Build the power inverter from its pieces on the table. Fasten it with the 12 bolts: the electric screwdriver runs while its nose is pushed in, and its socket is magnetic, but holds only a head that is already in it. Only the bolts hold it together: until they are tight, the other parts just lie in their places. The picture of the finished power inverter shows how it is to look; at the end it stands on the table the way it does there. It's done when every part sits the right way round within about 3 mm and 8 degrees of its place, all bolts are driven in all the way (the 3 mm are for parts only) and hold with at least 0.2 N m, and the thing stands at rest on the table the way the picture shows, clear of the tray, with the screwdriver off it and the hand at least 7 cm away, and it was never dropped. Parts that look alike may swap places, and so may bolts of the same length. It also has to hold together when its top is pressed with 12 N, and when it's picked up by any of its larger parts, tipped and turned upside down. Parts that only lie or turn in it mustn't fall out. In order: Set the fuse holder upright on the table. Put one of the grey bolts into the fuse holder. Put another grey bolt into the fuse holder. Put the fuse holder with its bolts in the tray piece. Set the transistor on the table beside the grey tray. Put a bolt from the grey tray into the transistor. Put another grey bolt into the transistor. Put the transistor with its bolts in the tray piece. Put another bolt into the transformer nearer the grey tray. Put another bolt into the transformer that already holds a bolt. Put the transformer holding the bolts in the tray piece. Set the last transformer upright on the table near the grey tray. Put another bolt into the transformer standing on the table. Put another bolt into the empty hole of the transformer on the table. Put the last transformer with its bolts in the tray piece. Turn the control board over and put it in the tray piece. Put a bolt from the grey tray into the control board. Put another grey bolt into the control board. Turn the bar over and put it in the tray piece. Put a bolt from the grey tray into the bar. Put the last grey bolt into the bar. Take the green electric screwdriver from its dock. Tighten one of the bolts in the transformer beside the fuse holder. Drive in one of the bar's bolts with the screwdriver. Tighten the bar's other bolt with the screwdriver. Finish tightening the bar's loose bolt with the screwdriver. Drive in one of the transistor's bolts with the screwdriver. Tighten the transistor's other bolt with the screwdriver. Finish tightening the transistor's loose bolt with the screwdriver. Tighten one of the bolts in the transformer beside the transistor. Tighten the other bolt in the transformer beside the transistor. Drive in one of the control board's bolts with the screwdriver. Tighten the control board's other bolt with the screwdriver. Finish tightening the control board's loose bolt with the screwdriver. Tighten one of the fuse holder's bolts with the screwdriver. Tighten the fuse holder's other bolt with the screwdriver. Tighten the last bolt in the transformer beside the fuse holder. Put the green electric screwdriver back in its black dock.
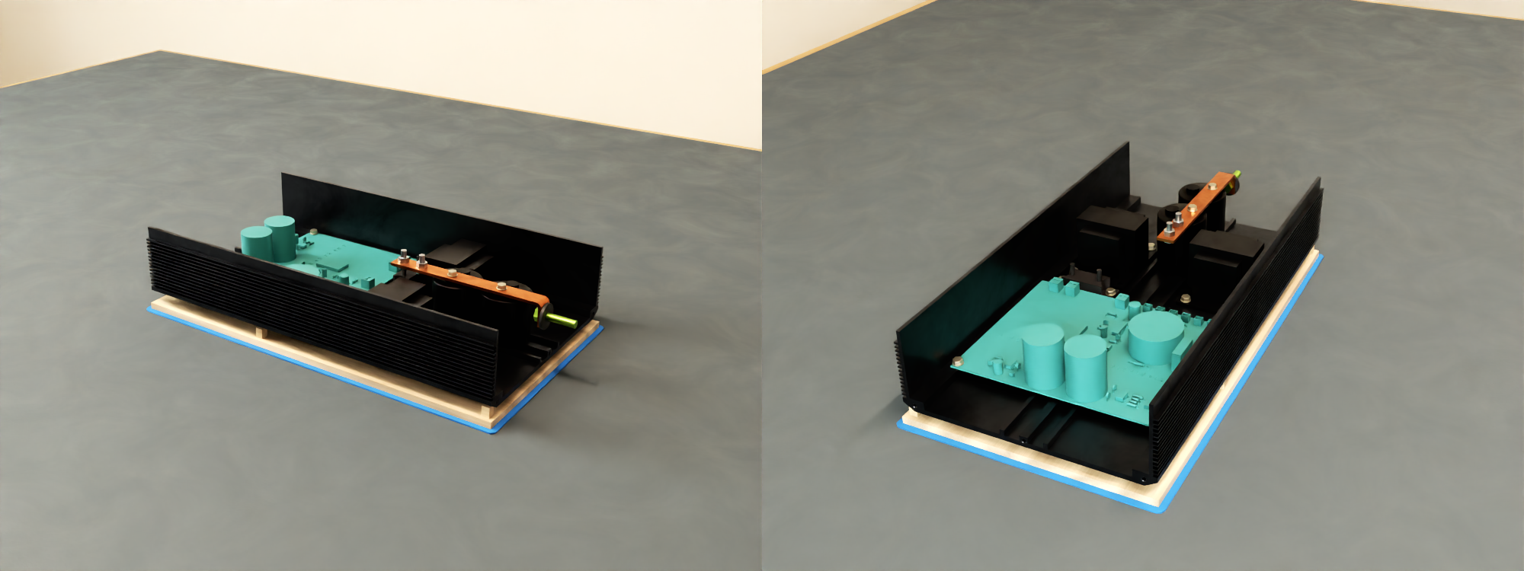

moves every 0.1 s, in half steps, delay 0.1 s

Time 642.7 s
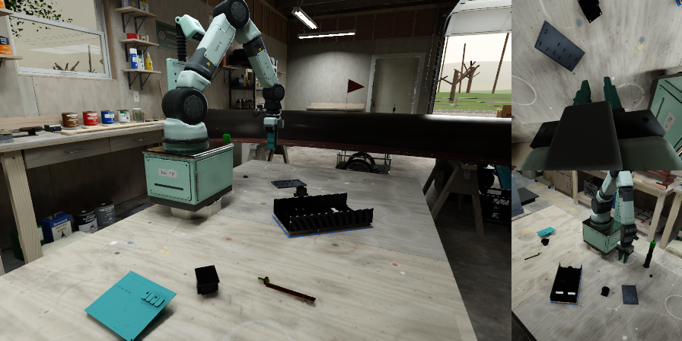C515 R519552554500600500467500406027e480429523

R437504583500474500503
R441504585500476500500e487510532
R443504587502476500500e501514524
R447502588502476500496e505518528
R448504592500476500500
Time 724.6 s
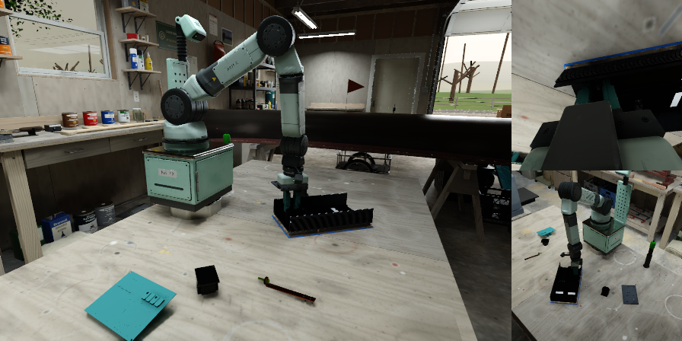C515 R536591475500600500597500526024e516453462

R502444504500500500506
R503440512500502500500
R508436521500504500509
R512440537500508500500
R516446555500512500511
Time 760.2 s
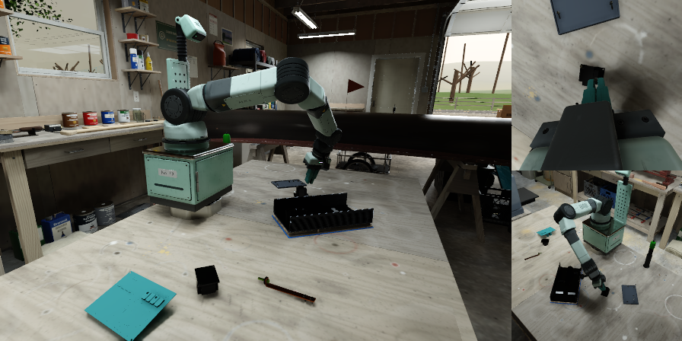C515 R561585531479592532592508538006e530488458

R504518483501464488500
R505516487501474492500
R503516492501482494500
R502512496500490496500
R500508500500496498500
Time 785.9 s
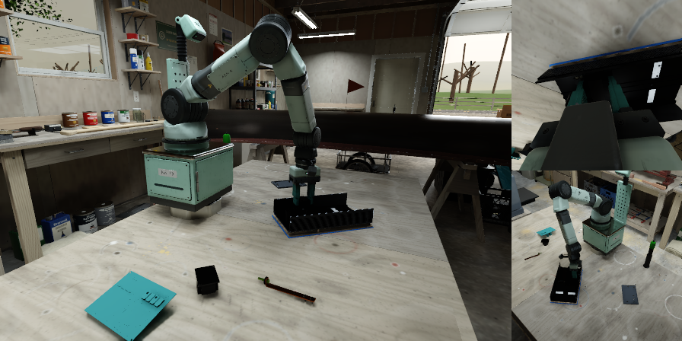C515 R546588478500600501597500526042e514461446

R502504498
R502504500
R500506500
R500506500
R500506500
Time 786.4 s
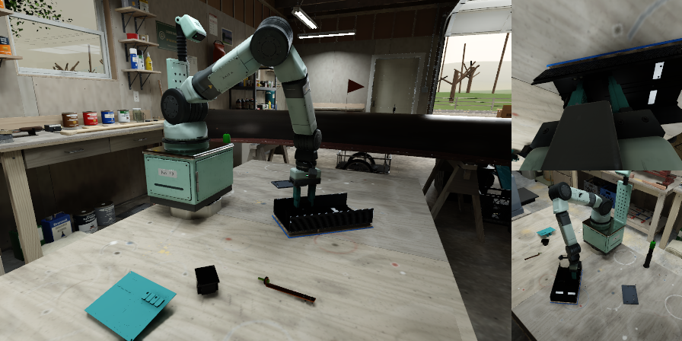C515 R546590478500600501597500526042e515463447

R500506500
R500506500
R500506500
R498504498
R498504498
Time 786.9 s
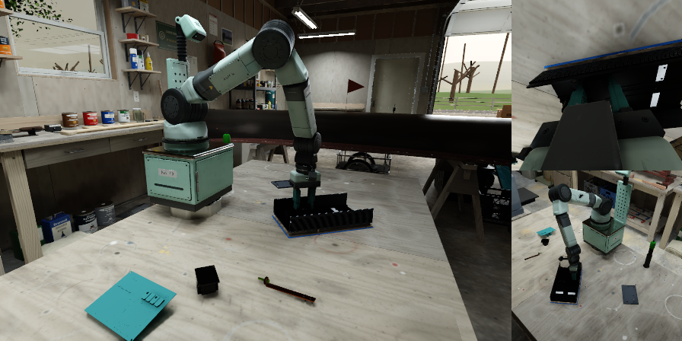C515 R546592478500600501597500526042e516464447

R498504500
R502496500
hold
hold
hold
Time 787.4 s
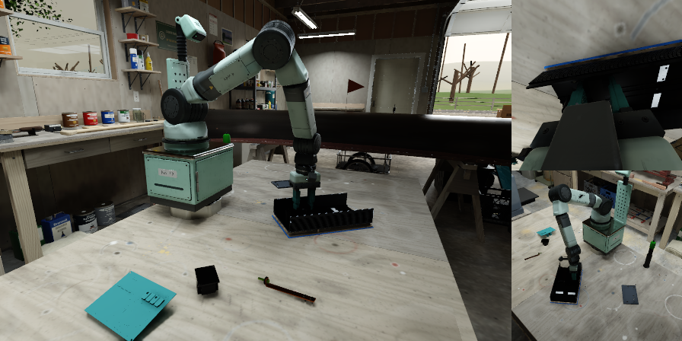C515 R546592477500600501597500526042e516464447

hold
hold
hold
R500498500
R502500500
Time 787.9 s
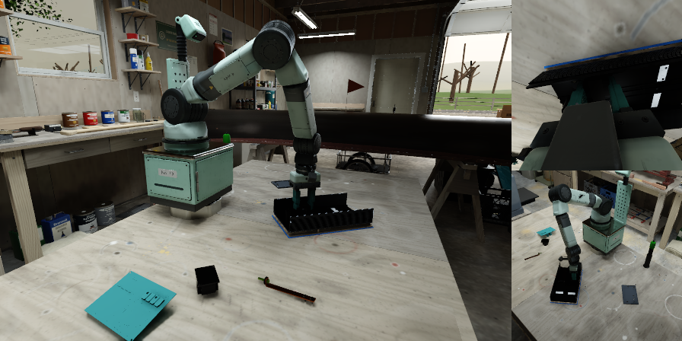C515 R546592478500600501597500526042e516464447

R502502500
R502504500
R500502502
hold
R500500500
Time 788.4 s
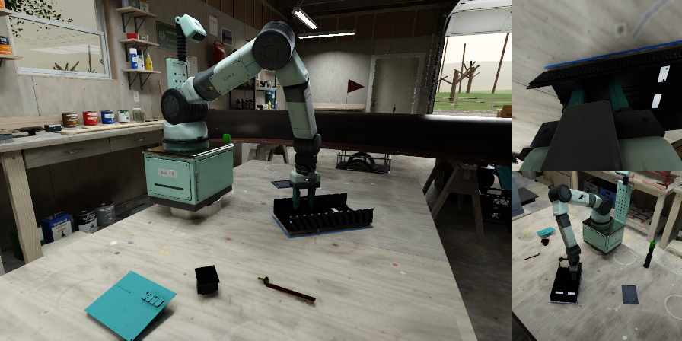C515 R546593478499600501597500526042e516464447

hold
R500500498
hold
R500502496
R502502496
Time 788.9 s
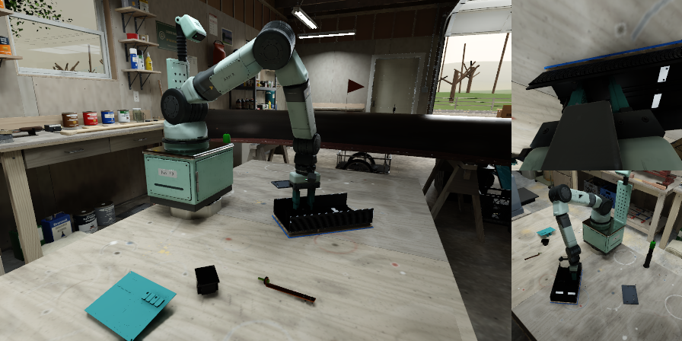C515 R546593478500600501597500526042e516464447

R504500498
hold
R504502500
R504502500498500498500
R502500502
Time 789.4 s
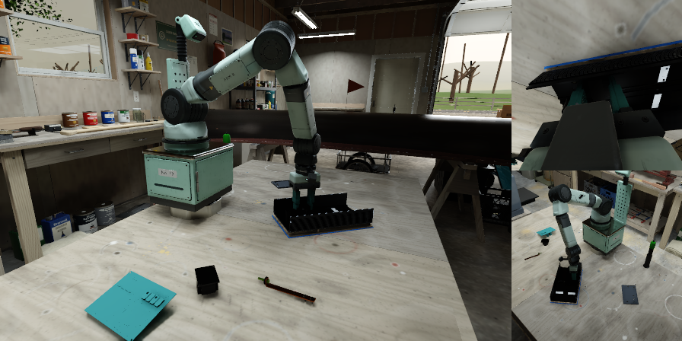C515 R546593478500600501597500526042e516464448

hold
R500500500
hold
R500502498
R500500496
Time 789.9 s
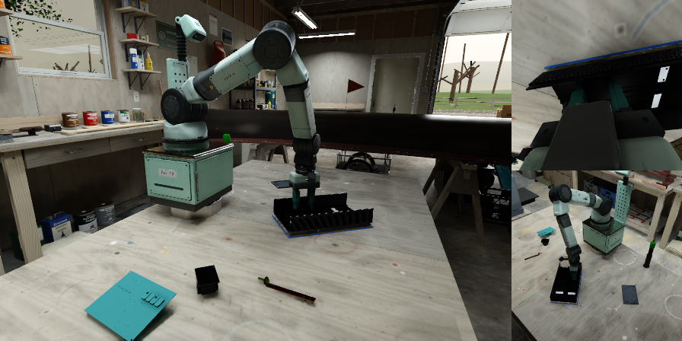C515 R546593478500600500597500526042e516464448

hold
R502502496
R502502498
hold
hold
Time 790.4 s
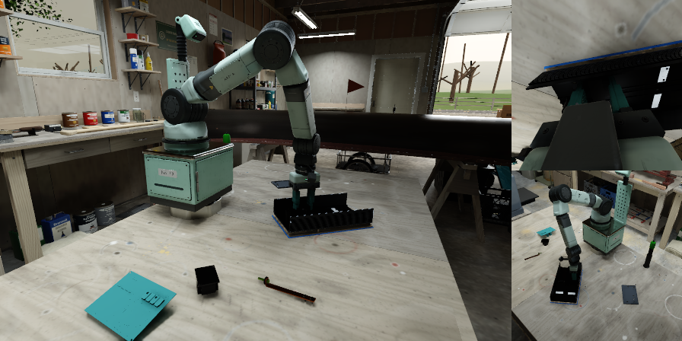C515 R546593478500600500597500526042e516464448

hold
hold
hold
hold
R502500500
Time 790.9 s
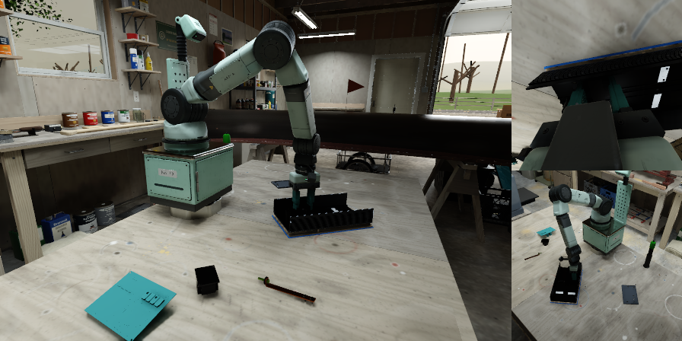C515 R546593478500600500597500526042e516464448

R502498498500500500514
R502500498500500500507
hold
hold
hold
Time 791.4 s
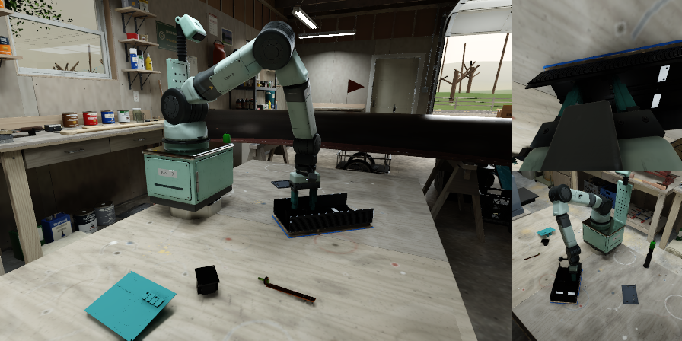C515 R546593477500600500597500526052e516464447

hold
hold
hold
hold
hold
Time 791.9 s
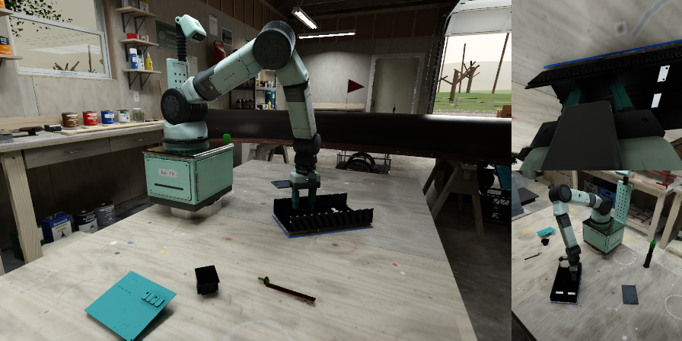C515 R546593477500600500597500526049e516464447

hold
hold
hold
hold
hold
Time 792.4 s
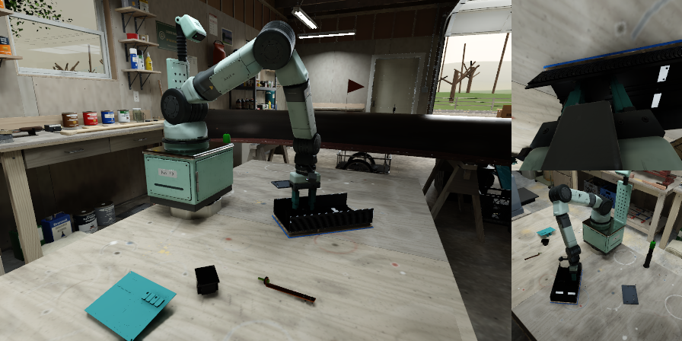C515 R546593477500600500597500526049e516464447

hold
hold
hold
hold
hold
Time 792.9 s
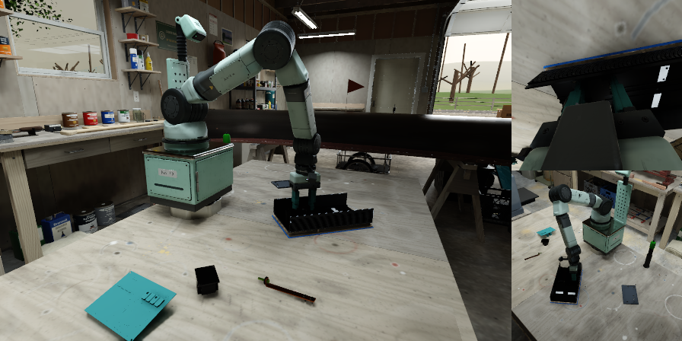C515 R546593477500600500597500526049e516464447

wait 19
R500496500
R500490502
R500480502
R500468500
R500458498
R498448500
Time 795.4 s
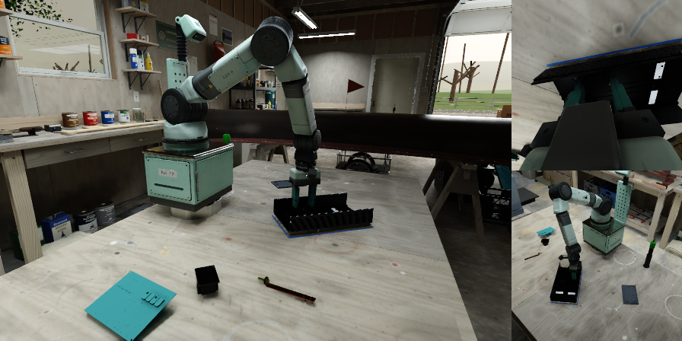C515 R546588478500600500597500526049e514461447

R495446492500504500500
R492452483500508500500
R488460465500514500503
R482470446500520500500
R478482428500528500506
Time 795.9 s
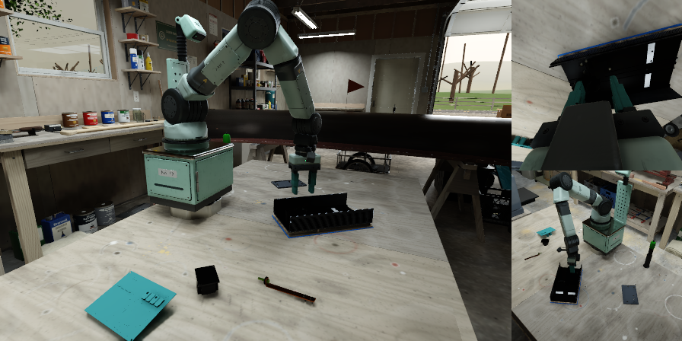C515 R544574472500600500598500518052e502450443

R475494414500534500500
R469502403500538500503e453496455
R465504399500540500500
R461504402500540500503
R457504400500540500500
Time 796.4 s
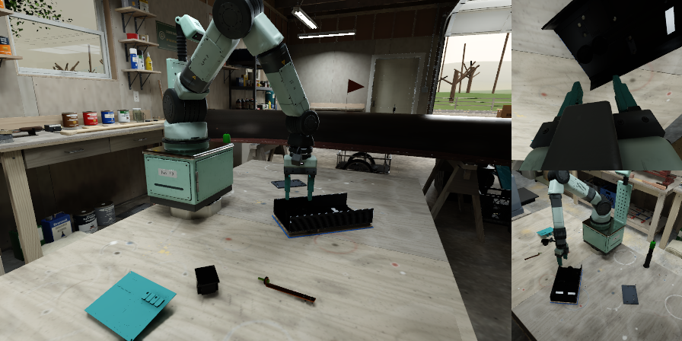C515 R536573447500600500599500484061e489448432

R452504409500538502503
R442504414500540502500
R439502418500540500503
R437502422500540500500
R431500423500540500504
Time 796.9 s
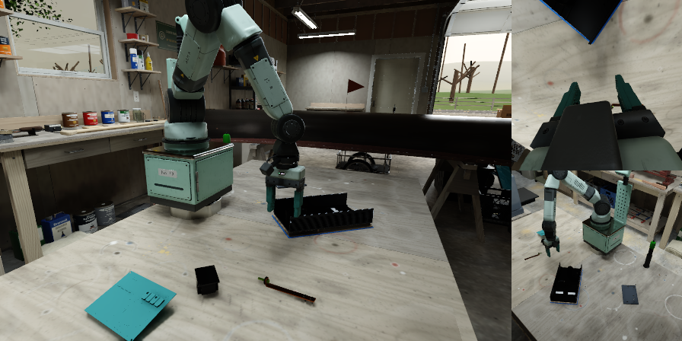C515 R521574423500600501586500449067e476447424

R430500429498538500500
R426498432498538500503
R418498432500540500500e436498481
R414500433500538500500
R415502439500536500500
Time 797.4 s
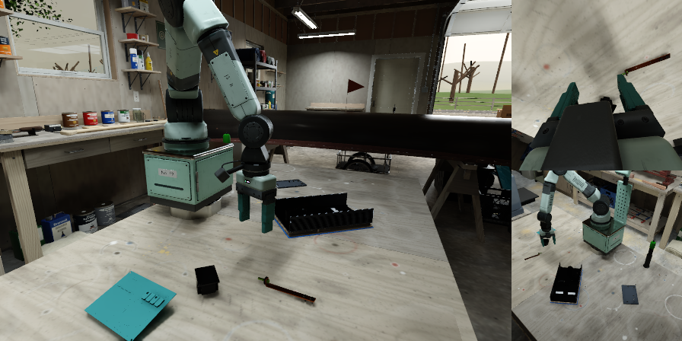C515 R500574404500600500561500421074e459445420

R419502438500534500504
R428504433500534500500
R443504434500530502500
R454502443500524502500
R465502456500518500500
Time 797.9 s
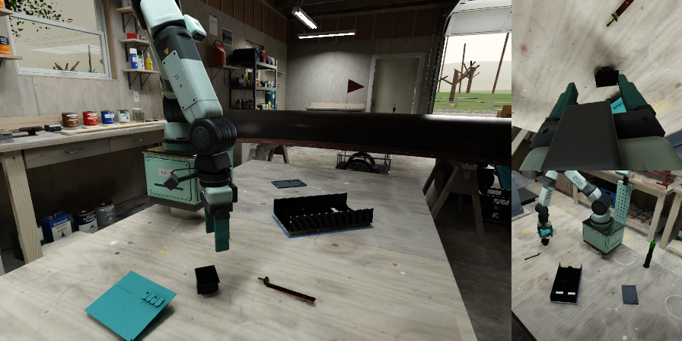C515 R481575387500600501534500406078e446448416

R477502470500514500500
R488500483498508500500
R495500494
hold
R500500500500500500500
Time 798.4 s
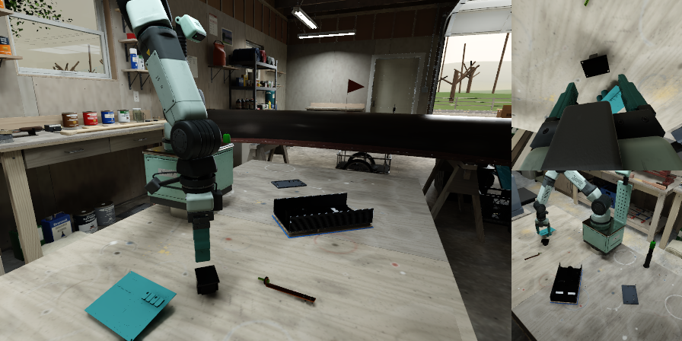C515 R476575381500600500526500404078e444449415

hold
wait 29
R502500500500500502500
R504502500499500506500
R506506501495498513503
R508508503492498521500
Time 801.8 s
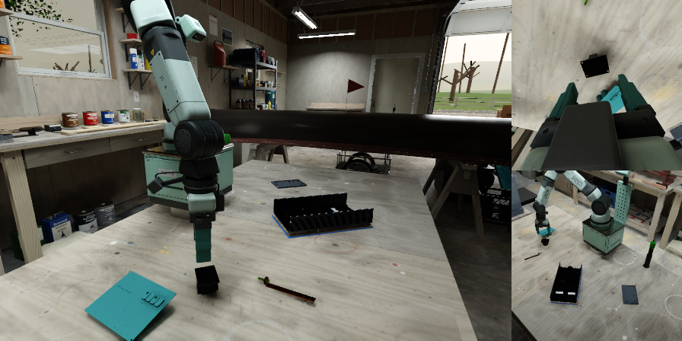C515 R477576381496600499527500404078e449449415

R513512505491498529500
R517516504488496536500
R521518506486494542493e618526513
R521518508485496546500
R519520510485496544492
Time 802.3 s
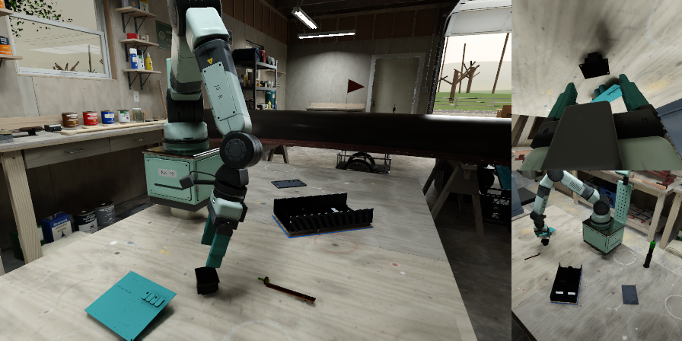C515 R482580383463592487530499405074e477454418

R517520508486496540500
R511518505490496533500
R504516504494498523500
R498514502496498515500
R496512500
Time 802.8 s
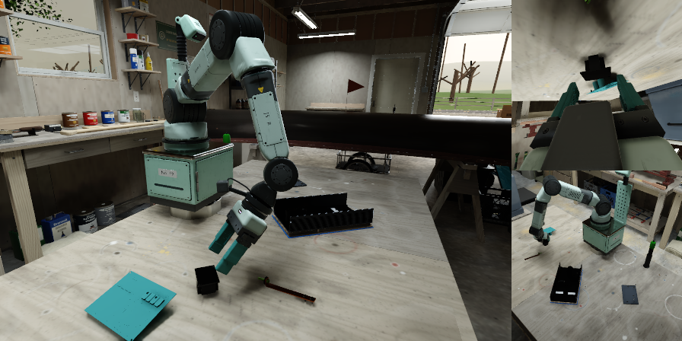C515 R484584384441578479533500406073e494465422

R496508500500500504500
R498504500
R500502500500500500500
hold
hold
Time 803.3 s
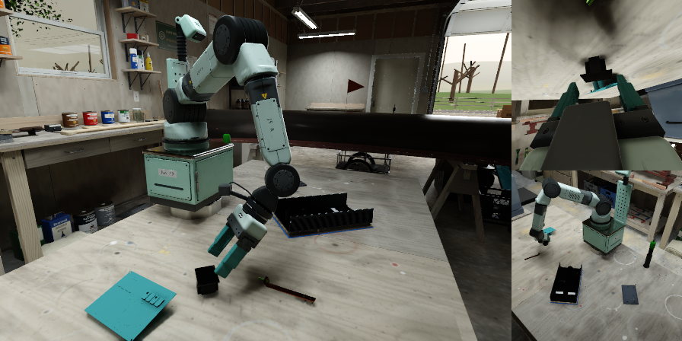C515 R483586384439577479533500406073e495467421

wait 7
R498504498
R491510495
R483520494
R479528494
R479530496
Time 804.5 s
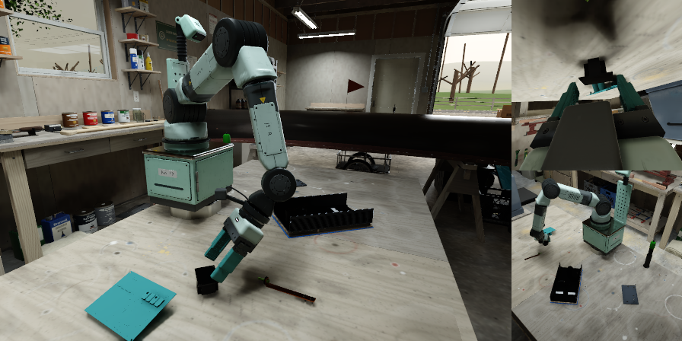C515 R480590383439577479533500406073e495470420

R479526496
R485518496e493514489
R494510497
hold
hold
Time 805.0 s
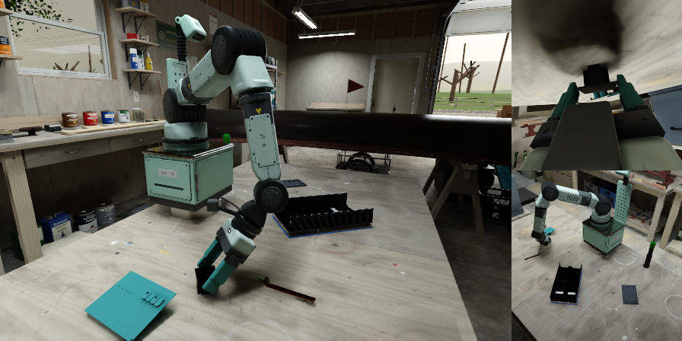C515 R477594382439577479533500406073e494473417

R500500500500500500460
R500500500500500500460
R500500500500500500460
hold
R500500500500500500460
R500500500500500500490
R500500500500500500490
R500500500500500500490
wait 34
R498496500
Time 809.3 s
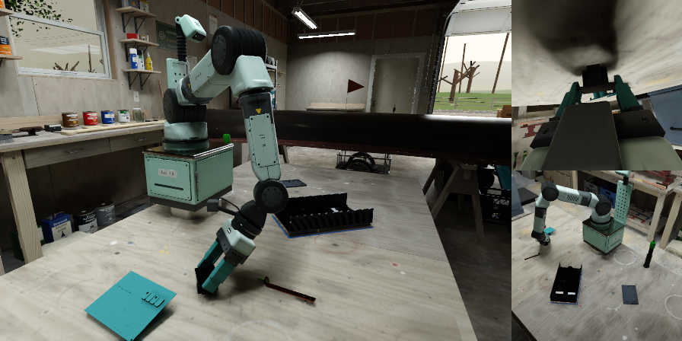C515 R477594382440577479533500406063e494473417

R498490500
R500480500
R504472504502500500500
R513462513504498498500
R524458521505496493500
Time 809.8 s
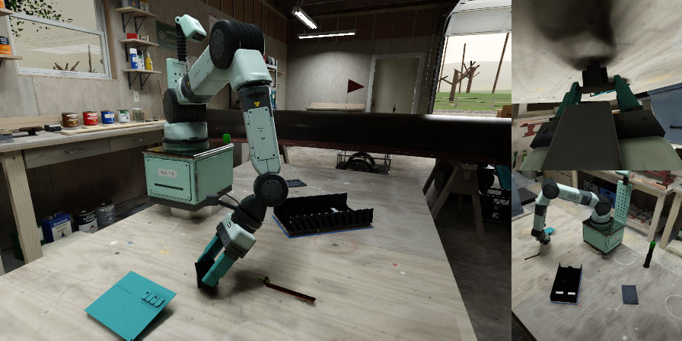C515 R478590383440577479533501406063e493470418

R538458534509494489500
R547460547515492486500
R555464560518490482500
R562468572520488480500
R569472579522488480500
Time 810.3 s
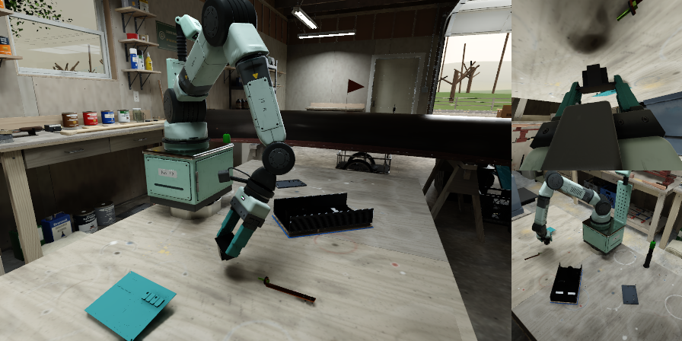C515 R492579397455588486542508410063e488454425

R571476583522488478500
R570480587521488476500e477474507
R566482591522488478500
R564486592522490478500
R565488596521490476500
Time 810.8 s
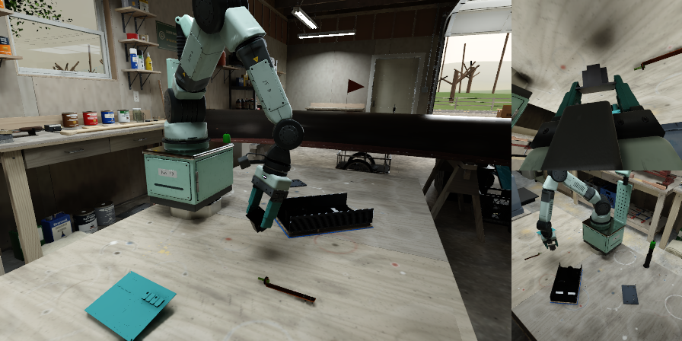C515 R510574421475597501555515418063e483447428

R561490596522490478500
R561492596522490478500
R561492602521490476500
R557492602520492476500
R557494600521492476500
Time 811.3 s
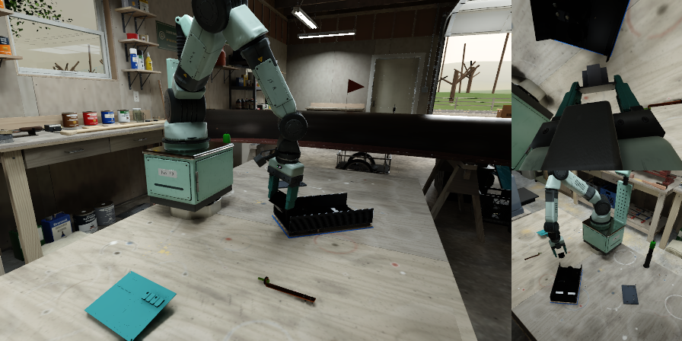C515 R526572447496598518565516426063e484446429

R557496600521494476500
R551498601521494476500
R545500602520494476500
R542500606520494476500
R539500604520496476500
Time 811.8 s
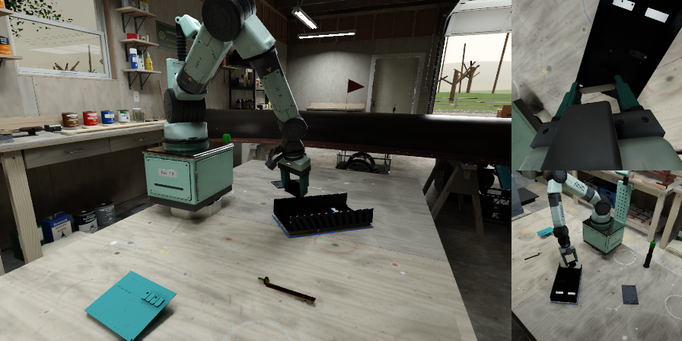C515 R539572475516592535573513433063e490451430

R540502610521498476500
R536508609520498476500
R530512607519498474500
R526518606519500474500
R525528602518502476500
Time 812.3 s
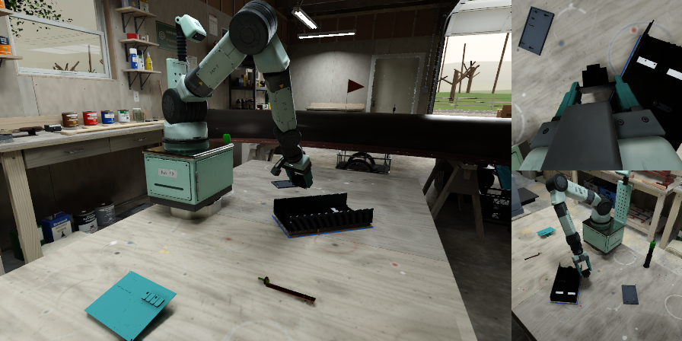C515 R549575503535579550576507436063e506458439

R525538598516502478500
R520548588514502478500
R512552571512502483500
R507550549509502487500
R503544530505502491500
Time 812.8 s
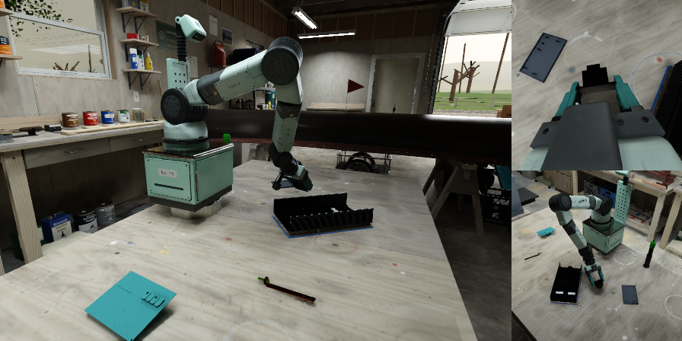C515 R553587523547567557576501435063e522474450

R502532514
R500522504502500498500
R500516502
R502512502
hold
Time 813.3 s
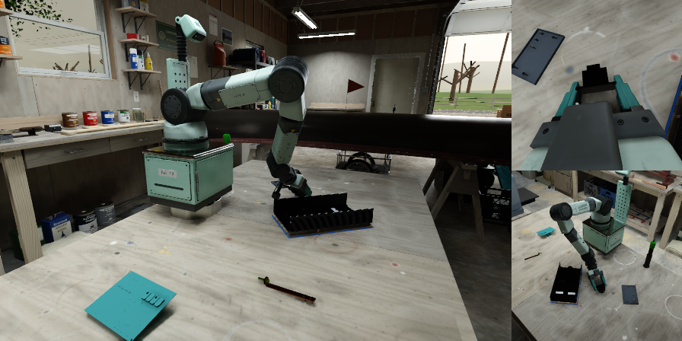C515 R554595526550564558576500435063e527486452

hold
R498498500
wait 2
R500502498
R502506498
R502506498
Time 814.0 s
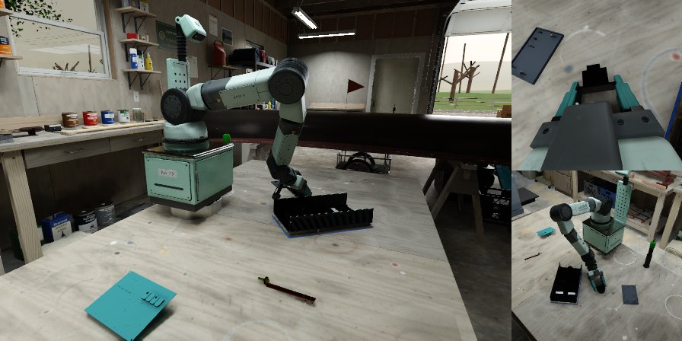C515 R554596526550564558576500435063e527487452

R502506498
hold
R500498500
hold
R500498500
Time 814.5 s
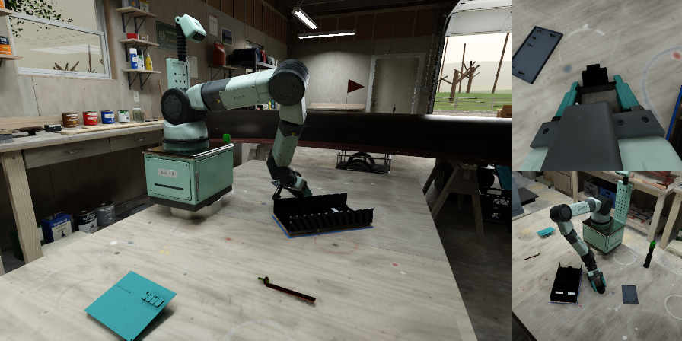C515 R554596526550564558576500435063e527487452

hold
hold
hold
R500500500500500500514
R500500500500500500510
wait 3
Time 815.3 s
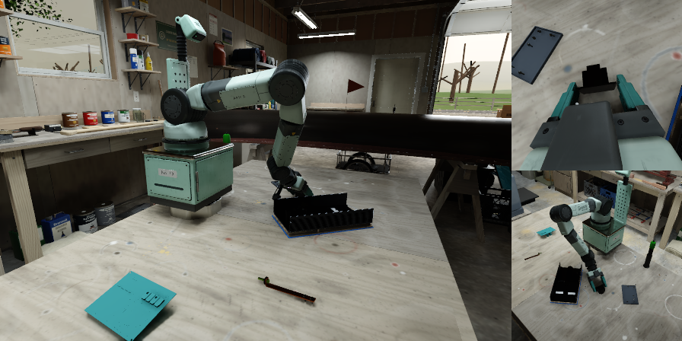C515 R554596526550564558576500435073e527487452

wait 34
R500496496
R495490490
R488482483
R482476478
R477470472
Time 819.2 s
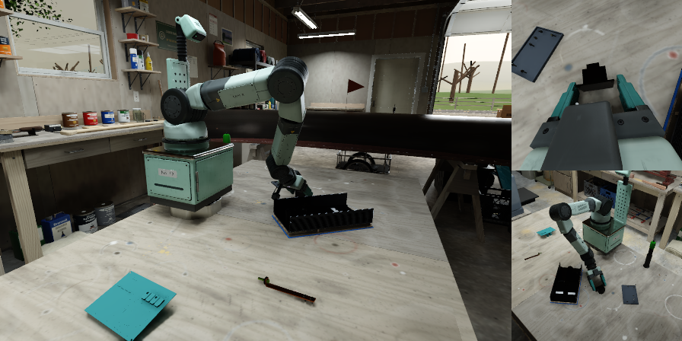C515 R552593523550564558576500435073e525483449

R475468473498500502500
R482470478493500507500
R488474485485500512500
R498484496478500518500
R505494506471500525500
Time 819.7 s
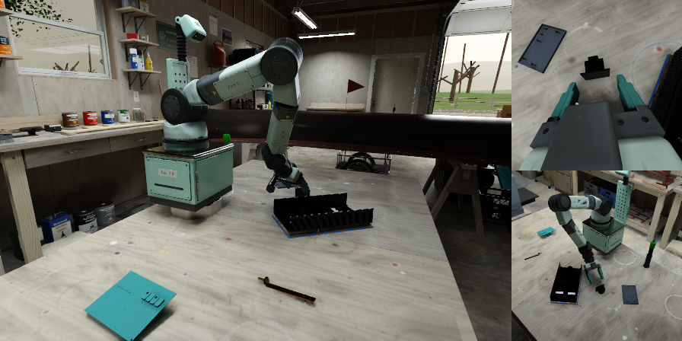C515 R547586518546572553576500435073e521468454

R514500515465500530500
R516500520461500534500
R518502522461500534500
R521500526459500535500
R521498524459500535500
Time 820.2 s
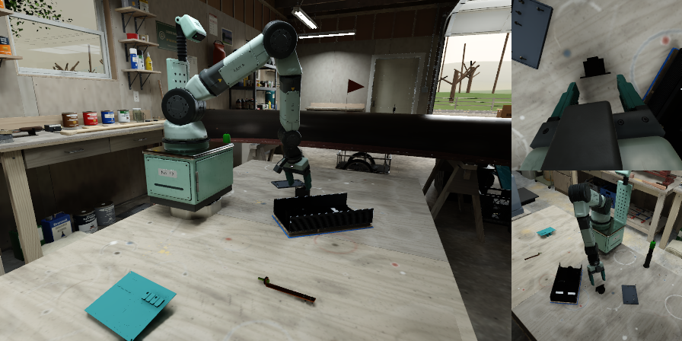C515 R551586522520595525576501435073e520453492

R520496522459500533500
R522496522459500533500
R522498522459500533500
R522496520459500533500
R520492520459500535500
